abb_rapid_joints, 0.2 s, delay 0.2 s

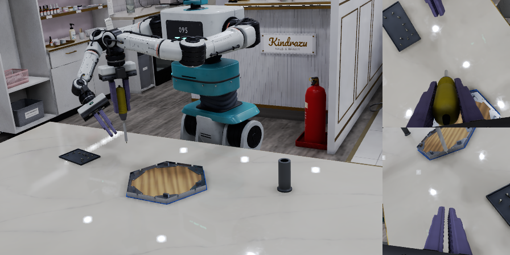R joints 72 66 -106 95 -39 47 -64, 411 -195 67, 0 77 -64, 83 -35 -43, 8. L joints 87 6 -79 78 85 -100 144, 470 -24 216, 0 0 -100, -95 31 0, 34. Torso joints 376. Base. Camera 1464 1359 721, -66 -68 -34, -70 71 -7
T_ROB_R: MoveAbsJ [72.2,65.7,-105.6,94.6,-38.8,46.8,-63.6], vmax, fine, tool0;
T_ROB_R: g_MoveTo 7.8;
T_ROB_L: MoveAbsJ [86.7,5.6,-79.1,78.4,84.9,-99.7,144.2], vmax, fine, tool0;
T_ROB_L: g_MoveTo 33.9;
Set_torso [375.7];
Set_base [0.0,0.0,0.0];

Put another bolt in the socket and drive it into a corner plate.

T_ROB_R: MoveAbsJ [88.9,54.2,-118.1,88.8,-49.6,52.7,-29.2], vmax, fine, tool0;
T_ROB_R: g_MoveTo 8.9;
T_ROB_L: MoveAbsJ [87.6,12.9,-80.2,74.5,85.2,-98.2,145.9], vmax, fine, tool0;
T_ROB_L: g_MoveTo 23.9;
Set_torso [369.2];
Set_base [0.1,0.0,0.0];
